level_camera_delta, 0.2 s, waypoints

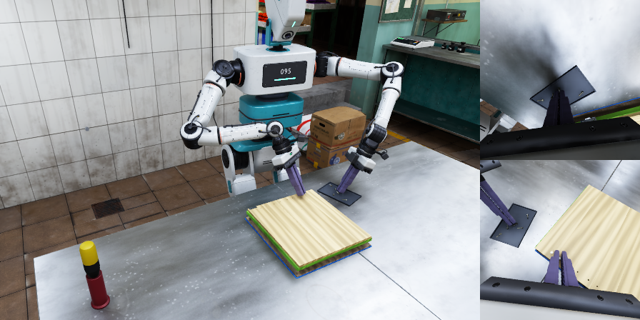R 241 731 1117, 41 87 -28, -56 0 -83, 6. L 423 776 1207, -40 91 -10, 24 0 -97, 2. Base. Camera 1555, 1 47 88, 100 -2 0

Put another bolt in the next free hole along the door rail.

R500500500500500500506 L501502500500500500501 B500500500
